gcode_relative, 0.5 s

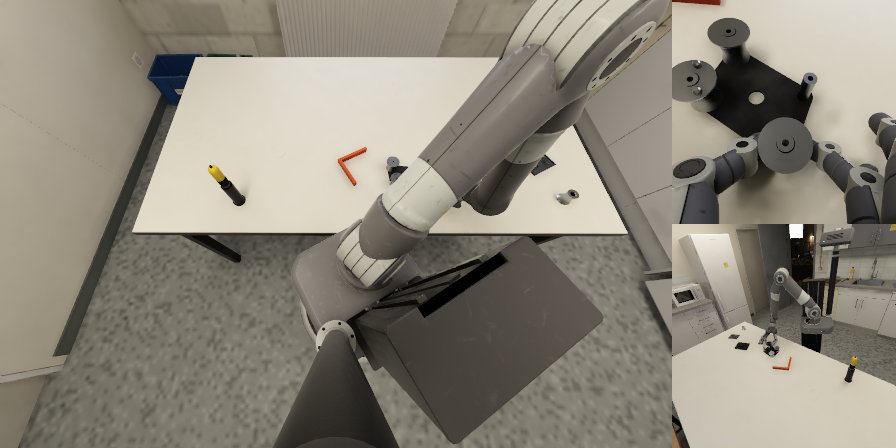R 213 -402 31, 65 -10 -76, -9 -99 5, 26, tips 0 -26 175, 30 94 176, 0 23 178, -30 95 176. Base. Head -30 68. Camera -11 128 764, 32 -19 -93, -50 -87 0

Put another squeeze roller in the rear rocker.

G91 G1 X0.3 Y0.0 Z-0.7 A0.0 B0.0 C0.0 S33.6
M100 (thumb) 0.0 -23.5 7.4
M100 (middle) 0.0 34.8 13.5
